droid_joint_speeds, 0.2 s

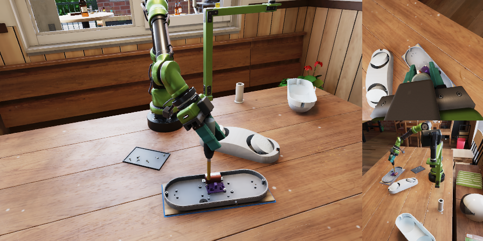R joints 12 16 2 107 32 54 -104, 468 33 188, 39 47 -79, 76 -65 0, 35. Camera 967 -203 556, -84 24 -49, 30 95 -5

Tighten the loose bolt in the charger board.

[-0.12, 0.29, 0.11, -0.58, -0.36, 0.42, -0.04, 1.00]
